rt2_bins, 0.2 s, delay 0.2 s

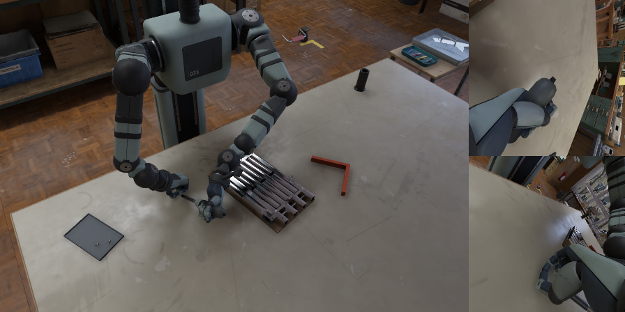R 377 -247 -2, 6 2 -100, -26 96 0, 0, tips 15 33 90, 16 43 92, 5 37 54, -9 36 48. L 539 -255 74, 29 -93 20, -46 5 89, 0, tips 31 -55 85, 16 -28 62, 5 -27 61, -7 -24 57. Base. Camera 1101 -506 939, -59 38 -71, 54 84 1

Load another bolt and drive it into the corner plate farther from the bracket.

0 128 128 129 128 128 128 255 128 128 128 128 128 128 128 128 128 128 128 128 124 127 126 128 128 128 255 128 128 128 128 128 128 128 128 128 128 128 128 128 128 128
